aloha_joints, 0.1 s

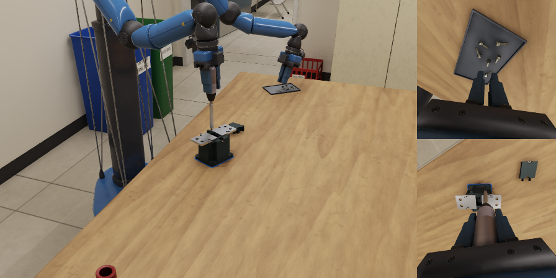R joints -16 34 80 0 -108 3, 622 -61 237, 10 3 -100, -23 97 1, 35. L joints 52 30 51 12 -99 -148, 391 549 50, -3 -36 -93, 100 -9 0, 14. Torso joints 736. Base. Camera 1642 -910 737, -69 56 -46, 64 77 -2
[0.913, 0.525, 0.885, 0.203, -1.732, -2.578, 0.15, -0.275, 0.597, 1.404, 0.006, -1.887, 0.044, 0.37, 0.736, 0.000, 0.000, 0.000]

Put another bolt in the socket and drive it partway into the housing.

[0.912, 0.528, 0.879, 0.203, -1.730, -2.577, 0.15, -0.276, 0.591, 1.395, 0.009, -1.869, 0.045, 0.28, 0.736, 0.000, 0.000, 0.000]
